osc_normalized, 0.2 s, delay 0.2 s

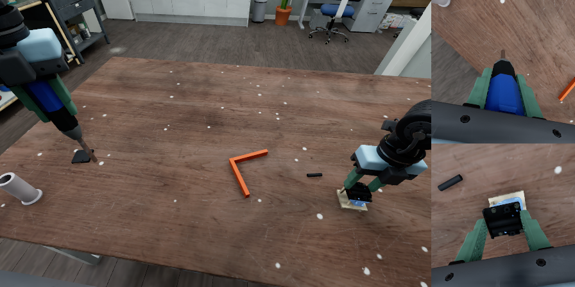R 503 -318 833, 1 0 -100, -1 -100 0, 48. L 441 330 1047, 0 0 -100, 58 -81 0, 33. Base. Head 8 48. Camera 206 11 1266, 66 9 -74, 14 -99 0

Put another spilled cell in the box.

[0.033, 0.042, 0.079, -0.003, 0.002, 0.042, -0.09, 0.000, 0.000, 0.000, 0.000, 0.000, 0.000, 1.00, 0.000, 0.000, 0.000, 0.000, 0.000]
